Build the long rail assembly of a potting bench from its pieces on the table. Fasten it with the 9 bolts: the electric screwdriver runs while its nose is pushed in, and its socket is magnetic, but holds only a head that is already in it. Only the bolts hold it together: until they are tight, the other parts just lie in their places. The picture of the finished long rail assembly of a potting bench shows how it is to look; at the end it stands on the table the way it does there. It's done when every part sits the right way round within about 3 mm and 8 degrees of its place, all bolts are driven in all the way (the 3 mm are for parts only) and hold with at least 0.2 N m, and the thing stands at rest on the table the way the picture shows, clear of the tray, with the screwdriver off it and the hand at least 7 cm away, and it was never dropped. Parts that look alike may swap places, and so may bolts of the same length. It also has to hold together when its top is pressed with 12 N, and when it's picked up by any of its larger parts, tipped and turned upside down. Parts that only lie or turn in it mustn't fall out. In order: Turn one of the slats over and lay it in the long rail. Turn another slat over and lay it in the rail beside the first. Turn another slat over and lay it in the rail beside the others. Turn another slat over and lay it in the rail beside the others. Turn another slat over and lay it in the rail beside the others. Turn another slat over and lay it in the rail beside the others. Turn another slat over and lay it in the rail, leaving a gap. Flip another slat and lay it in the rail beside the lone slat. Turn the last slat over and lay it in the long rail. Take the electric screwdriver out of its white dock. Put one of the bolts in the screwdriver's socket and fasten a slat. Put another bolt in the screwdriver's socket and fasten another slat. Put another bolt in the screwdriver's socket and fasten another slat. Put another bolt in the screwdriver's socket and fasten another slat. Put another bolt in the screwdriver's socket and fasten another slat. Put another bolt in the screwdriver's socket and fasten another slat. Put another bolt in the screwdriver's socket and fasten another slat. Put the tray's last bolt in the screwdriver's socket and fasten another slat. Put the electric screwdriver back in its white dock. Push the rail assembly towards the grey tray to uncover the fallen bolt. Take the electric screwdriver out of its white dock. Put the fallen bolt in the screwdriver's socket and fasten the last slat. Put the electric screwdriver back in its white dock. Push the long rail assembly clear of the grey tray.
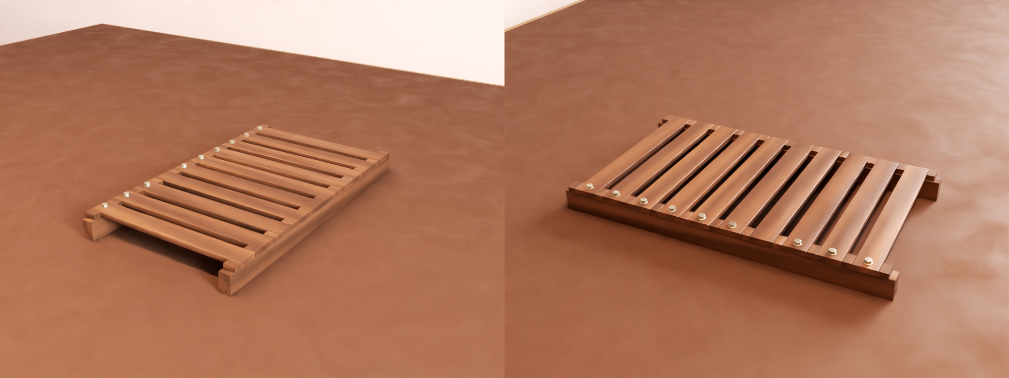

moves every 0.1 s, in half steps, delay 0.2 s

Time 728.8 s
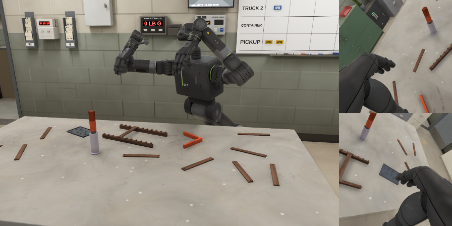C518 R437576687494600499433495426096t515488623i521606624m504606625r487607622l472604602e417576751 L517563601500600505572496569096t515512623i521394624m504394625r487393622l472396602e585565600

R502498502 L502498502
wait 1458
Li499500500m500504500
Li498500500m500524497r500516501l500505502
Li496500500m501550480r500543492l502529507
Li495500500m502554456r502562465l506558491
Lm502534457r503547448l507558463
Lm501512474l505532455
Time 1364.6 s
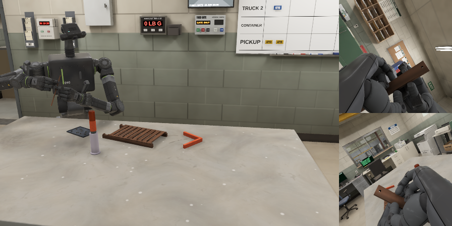C518 R346587643591528531538473412007t517531606i518563607m506545563r490543556l478542551e226594672 L340590633413459472458532585010t518472606i518437608m506457574r490460566l479461560e405647733

Lt500500499i501503499
Lt500498499i501507498m500500498r500500498l500500498
Lt500497498i501508497m500500497r500500497l501500497
Lm500500497
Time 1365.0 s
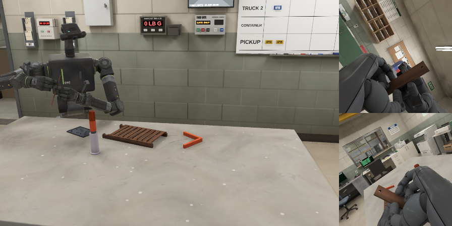C518 R346587642591528530538473412007t517531606i518563607m506545563r490543556l478542551e226594672 L340590633413459472458532585008t517470606i518436608m506457574r490460566l479461560e405647733

Lt500495498m500500497r500500497l501499497
Lm500500497r500500497
Lm500500497r500500497l500500498
Lm500500497r500500497l500500498
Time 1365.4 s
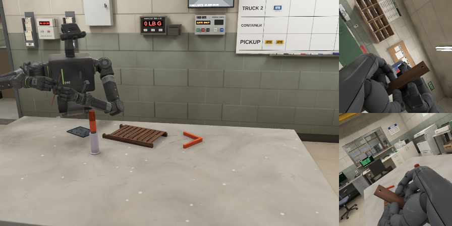C518 R346587643591528530538473412007t517531606i518563607m506545563r490543556l478542551e226594672 L340590633413459472458532585007t517469606i518438608m506457570r490460563l479460556e405647733

Lm500500497l500500498
Lm500500497r500499497l500499498
Lm500500497l500499498
Lm500499498
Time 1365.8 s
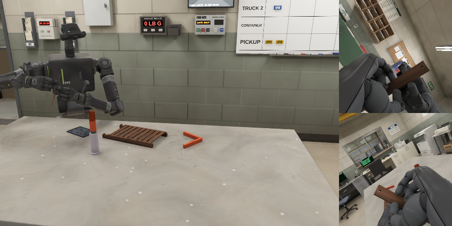C518 R346587643591528530538473412007t517531606i518563607m506545563r490543556l478542551e226594672 L340590633413459472458532585006t517469606i518438608m506457566r490460559l479460553e405647733

Lr499499499l500499499
Li501507498m500498499
hold
Lt501497498r500499499
hold
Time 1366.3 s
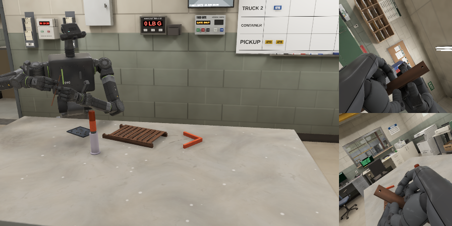C518 R346587643591528530538473412007t517531606i518563607m506545563r490543556l478542551e226594672 L340590633413459472458532585007t517469606i518438608m506456563r490459557l478458551e405647733

Lr500499499
Li501507497r500499499
hold
hold
hold
Lt500497498
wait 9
Rt500503499i500497499
Rt500499500i500500501
Ri500501500
